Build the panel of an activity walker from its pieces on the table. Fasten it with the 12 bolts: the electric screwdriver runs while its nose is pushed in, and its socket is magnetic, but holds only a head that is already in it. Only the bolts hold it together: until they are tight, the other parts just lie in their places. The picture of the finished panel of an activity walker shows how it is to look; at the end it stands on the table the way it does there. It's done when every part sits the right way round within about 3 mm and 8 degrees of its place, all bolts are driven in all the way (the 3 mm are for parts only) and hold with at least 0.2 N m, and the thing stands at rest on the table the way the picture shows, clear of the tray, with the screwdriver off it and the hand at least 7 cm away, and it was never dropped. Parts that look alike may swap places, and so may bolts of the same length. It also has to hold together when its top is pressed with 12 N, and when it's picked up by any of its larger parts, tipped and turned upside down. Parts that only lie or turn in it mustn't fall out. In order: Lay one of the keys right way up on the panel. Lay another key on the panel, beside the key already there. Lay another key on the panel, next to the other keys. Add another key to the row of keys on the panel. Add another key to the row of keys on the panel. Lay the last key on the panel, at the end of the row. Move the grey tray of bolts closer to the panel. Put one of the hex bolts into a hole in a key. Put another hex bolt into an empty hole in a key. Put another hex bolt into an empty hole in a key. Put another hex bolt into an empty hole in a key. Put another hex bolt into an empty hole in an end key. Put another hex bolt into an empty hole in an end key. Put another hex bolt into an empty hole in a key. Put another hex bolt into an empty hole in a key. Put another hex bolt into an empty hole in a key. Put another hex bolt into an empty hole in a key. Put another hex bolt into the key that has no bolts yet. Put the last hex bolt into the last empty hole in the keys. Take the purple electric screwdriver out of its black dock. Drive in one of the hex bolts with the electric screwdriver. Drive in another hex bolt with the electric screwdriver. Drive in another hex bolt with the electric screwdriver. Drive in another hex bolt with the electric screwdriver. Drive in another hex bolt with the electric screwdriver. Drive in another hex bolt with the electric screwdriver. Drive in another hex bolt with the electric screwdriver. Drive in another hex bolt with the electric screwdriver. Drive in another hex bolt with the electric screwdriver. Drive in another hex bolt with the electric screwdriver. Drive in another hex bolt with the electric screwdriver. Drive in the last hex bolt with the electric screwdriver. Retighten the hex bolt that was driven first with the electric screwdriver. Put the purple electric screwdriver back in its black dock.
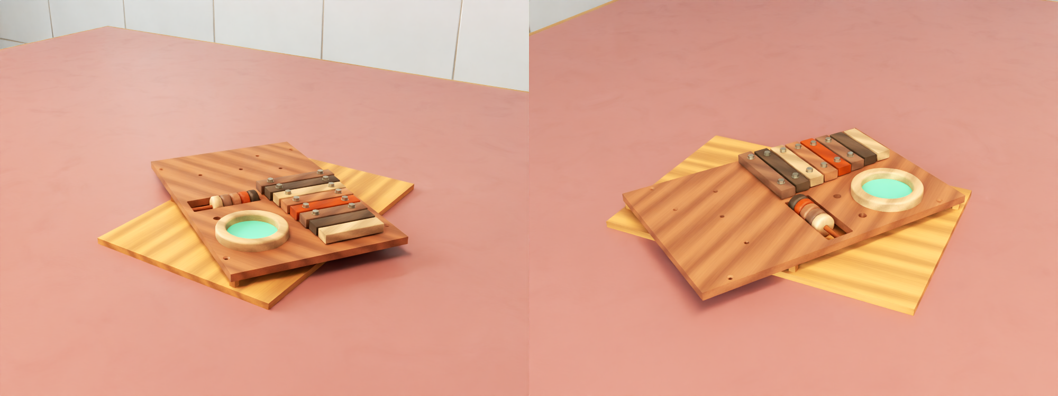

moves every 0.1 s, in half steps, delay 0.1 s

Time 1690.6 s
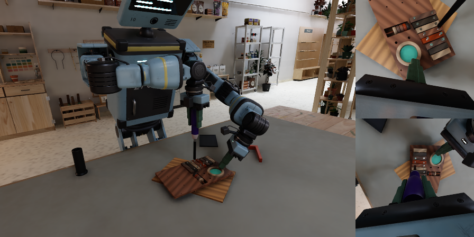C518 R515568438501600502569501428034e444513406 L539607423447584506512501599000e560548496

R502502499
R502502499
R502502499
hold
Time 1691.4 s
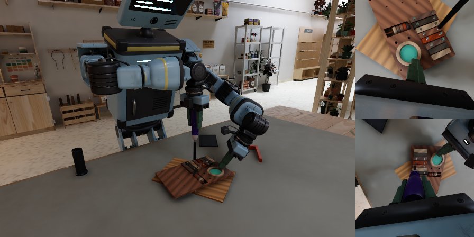C518 R515569438501600502569501428034e444514406 L539607423447584506512501599000e560548496

hold
hold
hold
hold
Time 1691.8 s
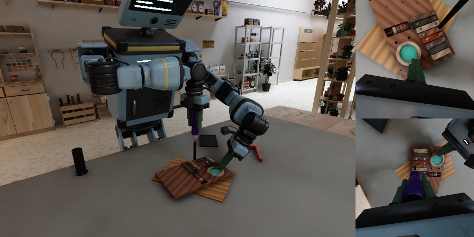C518 R515569438501600502569501428034e444514406 L539607423447584506512501599000e560548496

hold
hold
hold
hold
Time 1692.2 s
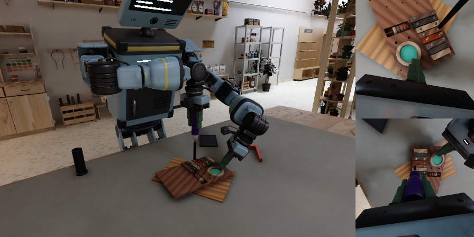C518 R515569438501600502569501428034e444514406 L539607423447584506512501599000e560548496

hold
hold
hold
hold
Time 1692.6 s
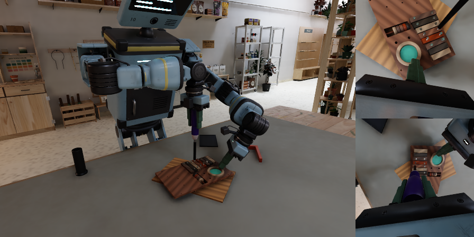C518 R515569438501600502569501428034e444514406 L539607423447584506512501599000e560548496

hold
hold
hold
hold
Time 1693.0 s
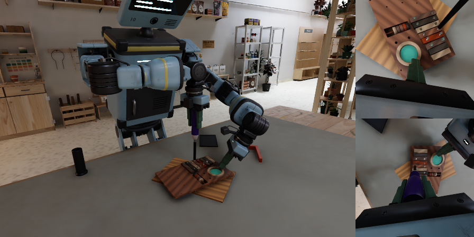C518 R515569438501600502569501428034e444514406 L539607423447584506512501599000e560548496

hold
hold
hold
hold
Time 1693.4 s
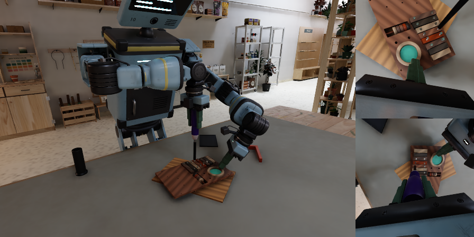C518 R515569438501600502569501428034e444514406 L539607423447584506512501599000e560548496

hold
hold
hold
hold
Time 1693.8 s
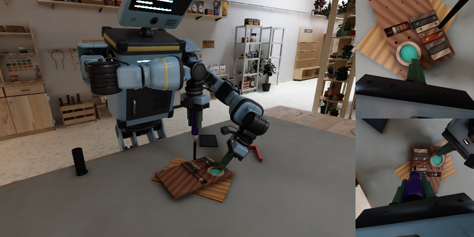C518 R515569438501600502569501428034e444514406 L539607423447584506512501599000e560548496

hold
hold
hold
hold
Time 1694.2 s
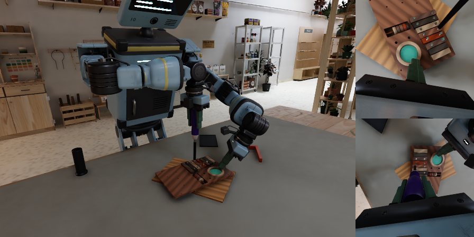C518 R515569438501600502569501428034e444514406 L539607423447584506512501599000e560548496

hold
hold
hold
hold
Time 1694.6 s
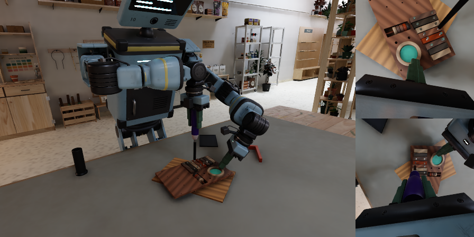C518 R515569438501600502569501428034e444514406 L539607423447584506512501599000e560548496

hold
hold
hold
hold
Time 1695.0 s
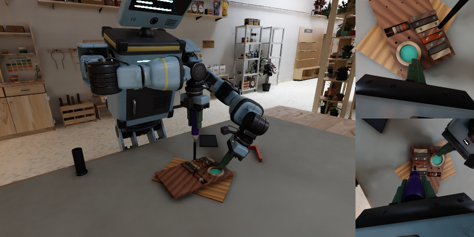C518 R515569438501600502569501428034e444514406 L539607423447584506512501599000e560548496

hold
R502500499
hold
hold
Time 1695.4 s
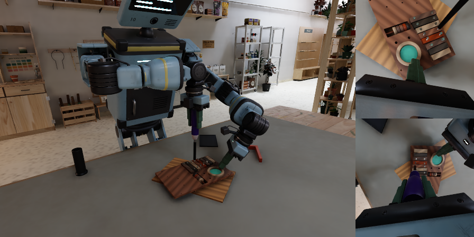C518 R515569438501600502569501428034e444514406 L539607423447584506512501599000e560548496

hold
hold
R502502499
hold
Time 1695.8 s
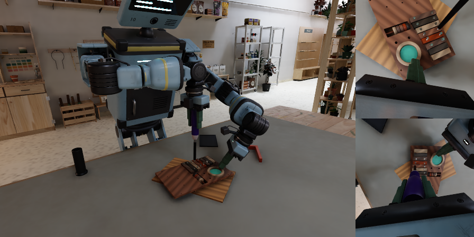C518 R515569438501600502569501428034e444514406 L539607423447584506512501599000e560548496

hold
hold
hold
hold
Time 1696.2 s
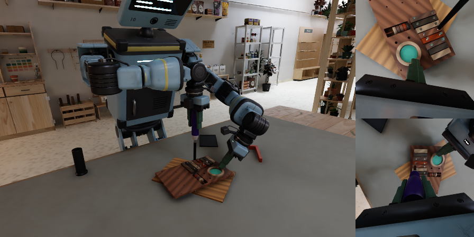C518 R515570438501600502569501428034e444514406 L539607423447584506512501599000e560548496

hold
hold
hold
hold
